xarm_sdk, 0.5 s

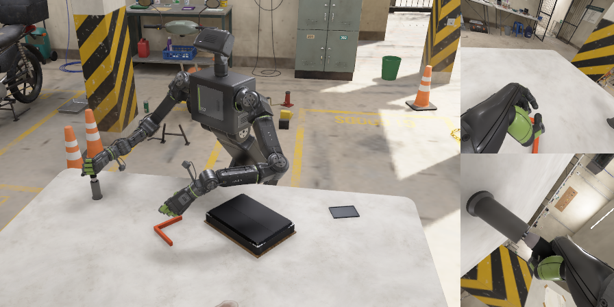R 655 -288 152, 76 -64 -10, 64 77 -9, 0, tips 35 63 103, 20 37 69, 6 35 69, -9 32 63, -22 32 59. L 573 187 129, 10 -79 -61, -96 -23 13, 2, tips 18 -35 106, 18 -60 108, 6 -43 74, -10 -40 66, -21 -39 59. Base. Camera 1477 1373 1147, -65 -59 -47, -67 74 -1
right.set_servo_cartesian([654.5, -288.1, 151.6, -138.6, 82.2, -178.6])
right.set_gripper_position(0)
right.move_thumb(34.9, 63.3, 102.9)
right.move_index(19.9, 36.9, 68.5)
right.move_middle(5.7, 34.8, 69.0)
right.move_ring(-9.0, 31.8, 63.3)
right.move_little(-22.2, 32.2, 59.0)
left.set_servo_cartesian([572.7, 187.4, 129.0, 167.5, -51.6, -66.8])
left.set_gripper_position(15)
left.move_thumb(17.5, -34.8, 106.2)
left.move_index(18.3, -59.7, 108.0)
left.move_middle(6.0, -43.3, 73.6)
left.move_ring(-9.7, -40.2, 65.8)
left.move_little(-21.5, -38.9, 59.3)
base.move(0.0, 0.0, 0.0)

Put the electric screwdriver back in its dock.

right.set_servo_cartesian([654.2, -288.5, 145.8, -140.2, 82.0, -180.2])
right.move_thumb(34.7, 65.0, 101.9)
right.move_index(19.7, 44.7, 58.5)
right.move_middle(5.0, 46.8, 59.1)
right.move_ring(-10.5, 41.9, 48.9)
right.move_little(-20.8, 41.1, 52.1)
left.set_servo_cartesian([572.5, 187.5, 129.1, 167.6, -51.6, -66.8])
left.set_gripper_position(19)
left.move_thumb(17.5, -34.0, 106.3)
left.move_index(18.3, -59.3, 107.9)
left.move_middle(5.8, -43.7, 73.7)
left.move_ring(-9.7, -40.3, 65.6)
left.move_little(-21.3, -38.9, 59.3)
base.move(-0.1, 0.0, 0.0)
